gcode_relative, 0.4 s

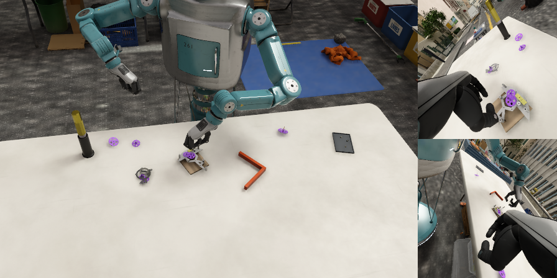R 390 -214 897, 0 1 -100, 25 97 1, 3, tips 18 34 106, 18 60 108, 7 43 74. L 552 146 859, -1 1 -100, -77 64 1, 9, tips 18 -30 106, 18 -65 108, 6 -43 74. Base. Camera 1429 445 1876, -66 -19 -72, -32 95 4

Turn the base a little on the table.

T2 G91 G1 X5.7 Y-7.5 Z-9.3 A0.4 B-0.1 C2.3 S8.8
